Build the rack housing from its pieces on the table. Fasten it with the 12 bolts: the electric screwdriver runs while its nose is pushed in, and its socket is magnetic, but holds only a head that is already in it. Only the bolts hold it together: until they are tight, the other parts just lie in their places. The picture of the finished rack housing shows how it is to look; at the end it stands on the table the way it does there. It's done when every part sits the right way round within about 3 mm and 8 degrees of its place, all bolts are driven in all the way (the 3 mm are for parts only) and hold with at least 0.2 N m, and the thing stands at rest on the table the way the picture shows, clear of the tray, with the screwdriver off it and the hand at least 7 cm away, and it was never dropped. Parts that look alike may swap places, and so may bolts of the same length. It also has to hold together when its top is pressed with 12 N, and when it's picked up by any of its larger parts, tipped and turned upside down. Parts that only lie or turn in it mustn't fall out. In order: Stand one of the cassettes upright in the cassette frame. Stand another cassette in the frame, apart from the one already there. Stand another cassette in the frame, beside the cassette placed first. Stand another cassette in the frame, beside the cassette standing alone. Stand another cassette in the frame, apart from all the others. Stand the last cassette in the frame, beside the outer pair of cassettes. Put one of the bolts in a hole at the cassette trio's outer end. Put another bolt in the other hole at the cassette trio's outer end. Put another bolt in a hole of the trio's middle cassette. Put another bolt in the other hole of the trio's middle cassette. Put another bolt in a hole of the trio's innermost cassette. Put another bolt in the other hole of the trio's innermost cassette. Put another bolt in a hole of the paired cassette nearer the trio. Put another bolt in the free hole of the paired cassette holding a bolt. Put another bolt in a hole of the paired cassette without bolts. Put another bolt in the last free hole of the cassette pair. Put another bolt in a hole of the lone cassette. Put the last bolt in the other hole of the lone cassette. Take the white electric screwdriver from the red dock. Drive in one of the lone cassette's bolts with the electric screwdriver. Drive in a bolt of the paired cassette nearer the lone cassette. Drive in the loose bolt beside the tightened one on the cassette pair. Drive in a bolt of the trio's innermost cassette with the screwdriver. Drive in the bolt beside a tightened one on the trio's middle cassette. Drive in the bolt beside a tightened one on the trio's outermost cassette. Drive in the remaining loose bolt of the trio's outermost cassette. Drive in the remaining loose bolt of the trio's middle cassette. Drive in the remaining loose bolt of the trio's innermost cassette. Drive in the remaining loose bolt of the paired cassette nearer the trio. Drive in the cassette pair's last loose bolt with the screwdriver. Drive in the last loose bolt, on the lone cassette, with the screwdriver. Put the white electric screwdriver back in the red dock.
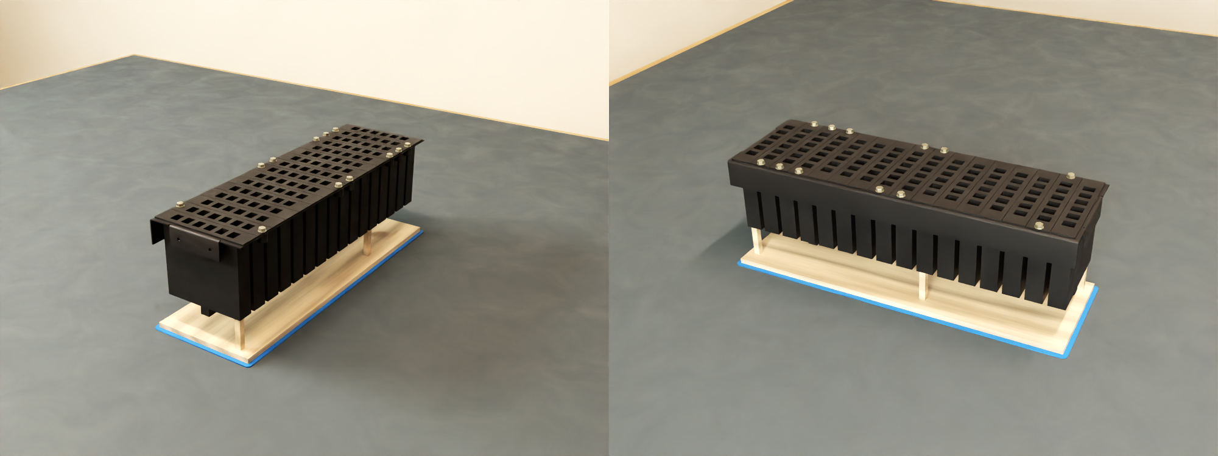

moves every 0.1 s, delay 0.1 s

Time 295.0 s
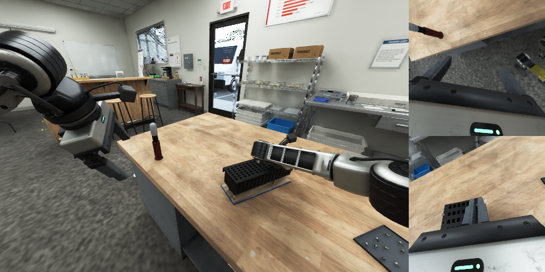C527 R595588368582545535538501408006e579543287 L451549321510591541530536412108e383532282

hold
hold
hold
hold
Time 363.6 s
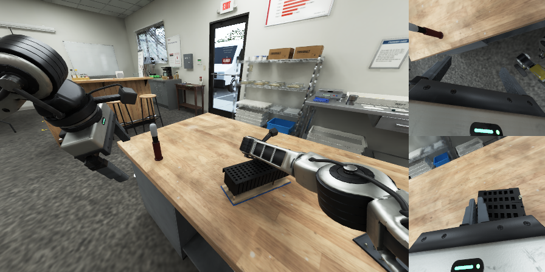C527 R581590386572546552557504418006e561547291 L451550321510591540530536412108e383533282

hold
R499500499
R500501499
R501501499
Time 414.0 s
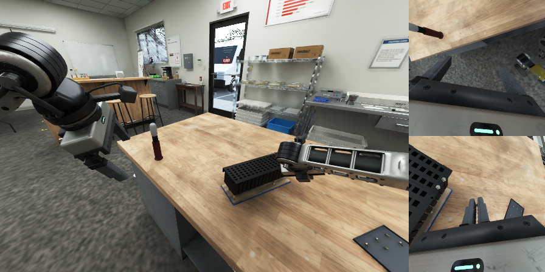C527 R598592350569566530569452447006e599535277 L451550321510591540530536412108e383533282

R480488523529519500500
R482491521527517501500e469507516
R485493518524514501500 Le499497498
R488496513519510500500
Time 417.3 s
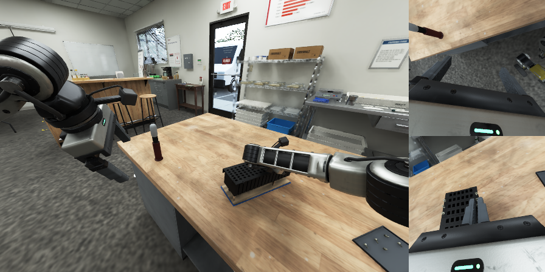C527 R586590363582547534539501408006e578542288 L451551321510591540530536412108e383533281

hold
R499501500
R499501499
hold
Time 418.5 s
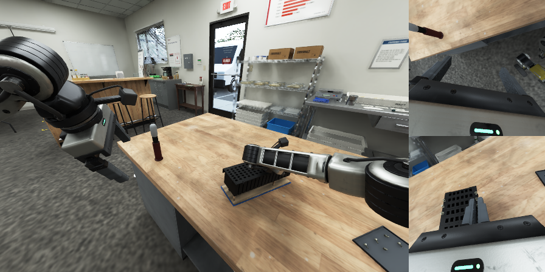C527 R586590363582546534538501408006e578543288 L451551321510591540530536412108e383533281

hold
hold
hold
hold
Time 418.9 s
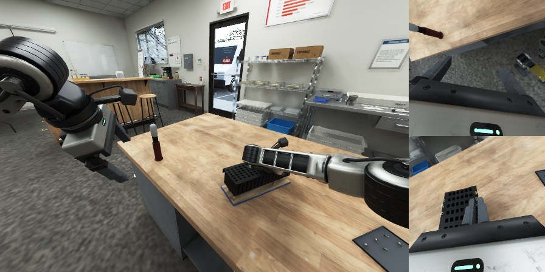C527 R586591363582546534538501408006e577543288 L451551321510591540530536412108e383533281

hold
hold
hold
hold
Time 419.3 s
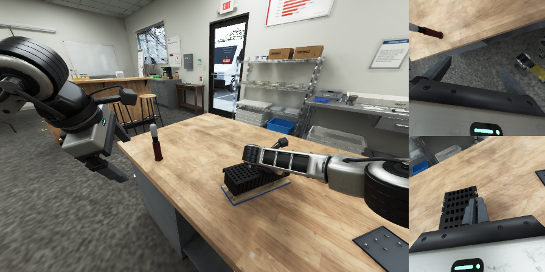C527 R586591363582546534538501408006e577543288 L451551321510591540530536412108e383533281

hold
hold
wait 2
R500500500500500500514
R500500500500500500508
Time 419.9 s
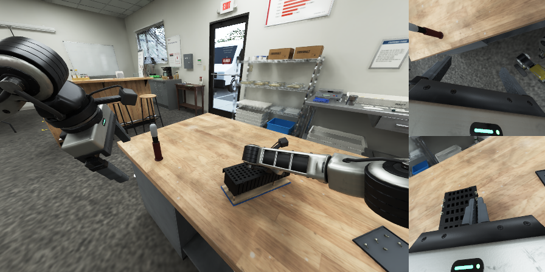C527 R586591363582546534538501408006e577543288 L451551321510591540530536412108e383533281

hold
hold
hold
R499499500
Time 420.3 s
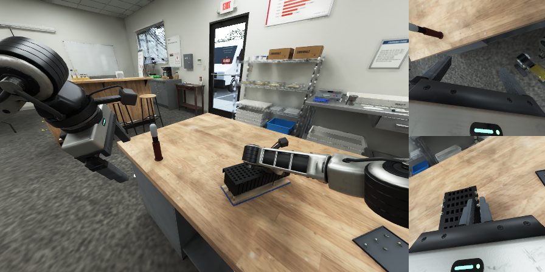C527 R586591363582546534538501408014e577543288 L451551321510591540530536412108e383533281

R499497498
R499494495498500500505
R503494491495500501504
R509496485490501503500
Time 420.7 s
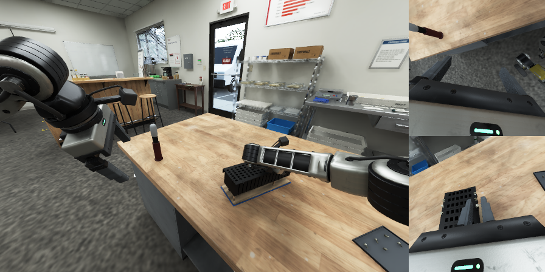C527 R585589362582547533538499408019e578542287 L451551321510591540530536412108e383533281

R518501478485501505500
R526506472481501507500
R533511468478501509503
R538515466477500512500
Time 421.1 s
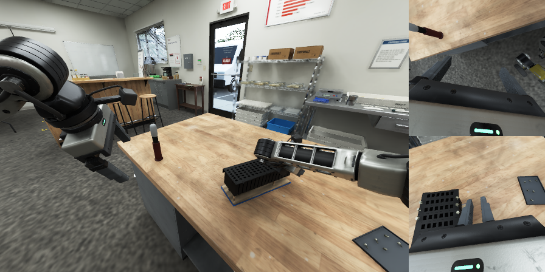C527 R594590352578560520538481410018e587538284 L451551321510591540530536412108e382533281

R539516464478499514503
R538517463480498516500
R538516464482497517500
R539515464484496518500
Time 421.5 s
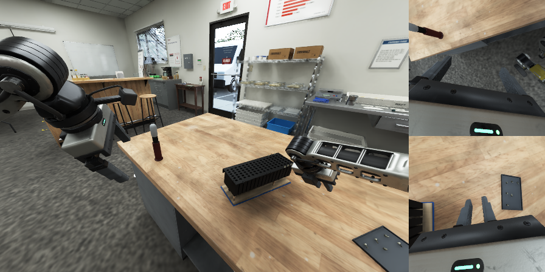C527 R610597337562578500547463420022e602538274 L451551321510591540530536412108e382533281

R539515463487496519500
R538515464490495520500e529500464
R537515465493494520504
R536514466496494520500
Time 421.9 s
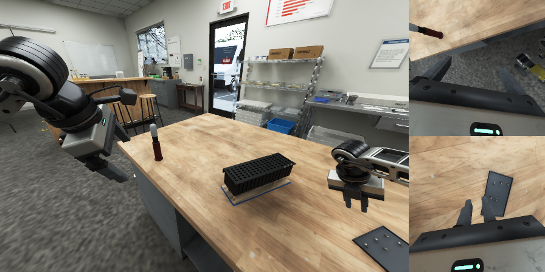C527 R626603322538592489563465430022e615538260 L451551321510591540530536412108e382533281

R536514467499494519500
R536514469502494519497
R534514472503494517500
R528514476504495514500
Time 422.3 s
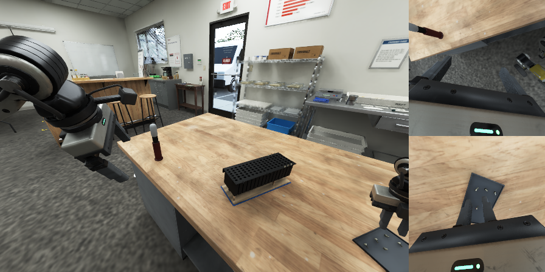C527 R642609308512599491576485436023e624540244 L451551321510591540530536412108e383533281

R521513481504496511500
R515510486503497508500
R509507491502498504500
R504504496
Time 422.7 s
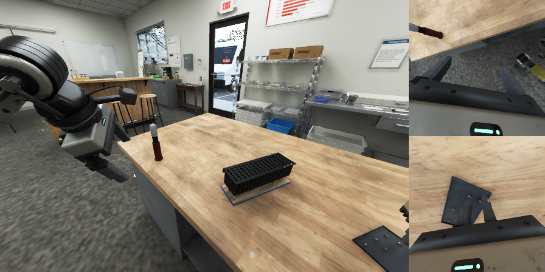C527 R650614301497600497580500440023e626543237 L451551321510591540530536412108e382533281

R501502499
R500501500500500500500
hold
hold
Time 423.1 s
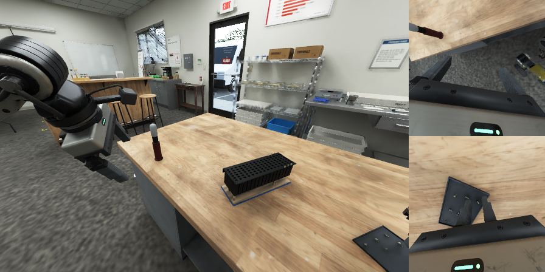C527 R651615300497600497581501441023e626543236 L451551321510591540530536412108e383533281

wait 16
R500500500500500500503
R500501500
R500502500500500500493
R500504500
R500505500500500500488
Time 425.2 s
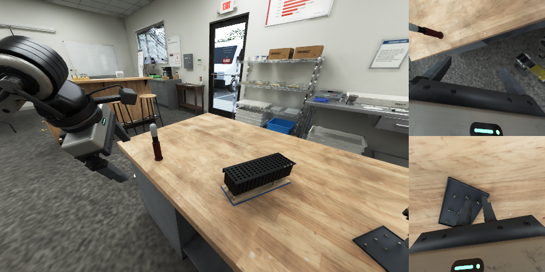C527 R651615300497600497580501441023e626543236 L451551321510591540530536412108e383533281

R500505500
R500505499
R499505499
R499505500
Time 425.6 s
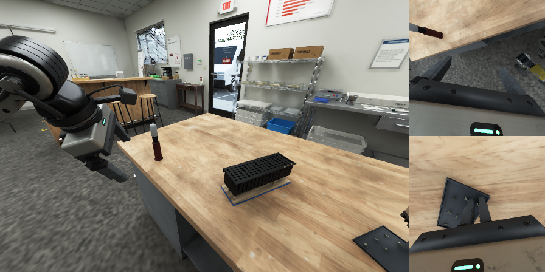C527 R651618300497600497580501441011e626544236 L451551321510591540530536412108e383533281

R500505500
R501504500
hold
R500501501
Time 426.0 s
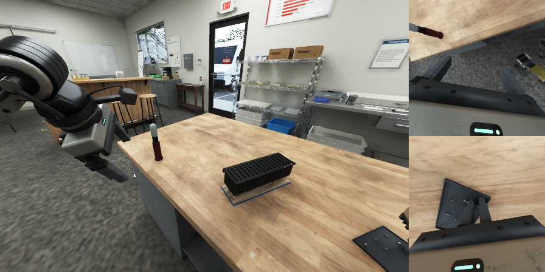C527 R651619300497600497580501441011e626545237 L451551321510591540530536412108e383533281

hold
R500501500
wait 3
R500501500500500501489
hold
hold
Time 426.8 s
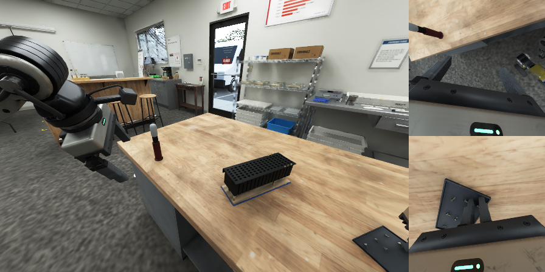C527 R651619300497600497580501441007e626545237 L451551321510591540530536412108e383533281

hold
hold
hold
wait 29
R500499501
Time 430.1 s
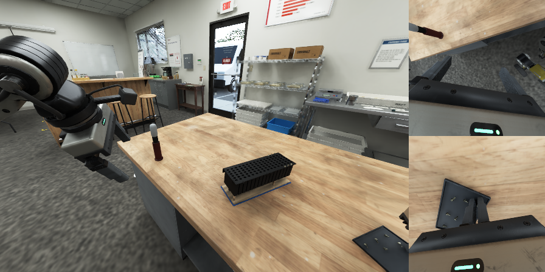C527 R651619300497600497580501440006e626545237 L451551321510591540530536412108e383533281

R499497501501500500500
R497489503502500498500
R495481505503501497500
R490473510505501496500
R485468515507501495500
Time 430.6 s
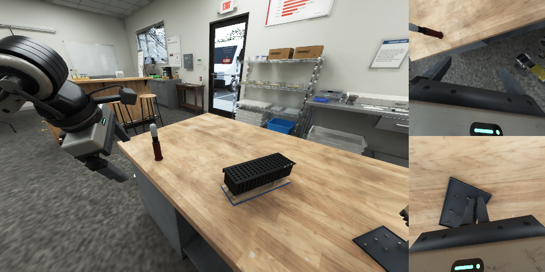C527 R649615301499600500580501440006e627543235 L451551321510591540530536412108e383533281

R478465520509501494500
R473464524510502493500
R468467529511502492500e500489502
R464472532511502492500
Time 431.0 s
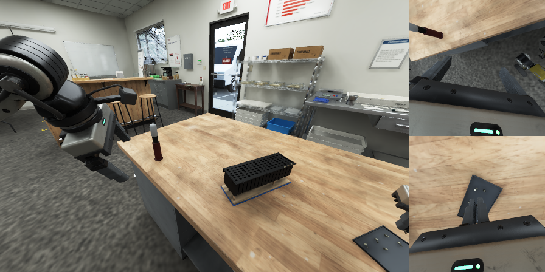C527 R641601309508599512579501439006e628539231 L451551321510591540530536412108e383533281

R460477534510501492500
R459481535510501493500
R458484536510502493500
R458487536510502493500e489495531
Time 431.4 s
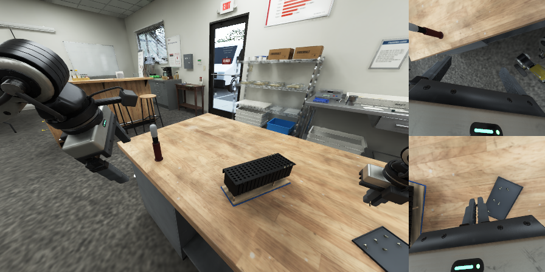C527 R625591323520594526578501437006e626537238 L451551321510591540530536412108e382533281

R456490536510501493500 Le501503502
R456491536510501493500
R456493535509501493500e478497539
R456493536509502493500
